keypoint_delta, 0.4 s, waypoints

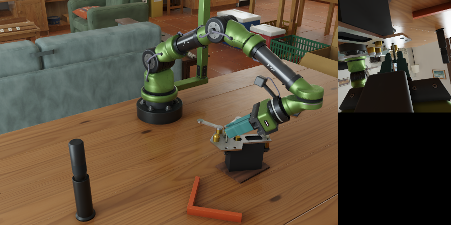R 167 508 882, -79 56 24, -29 0 -96, 14. Camera 647, 0 46 89, 100 0 0

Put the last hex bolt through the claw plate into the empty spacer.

R500504499496501487504501513
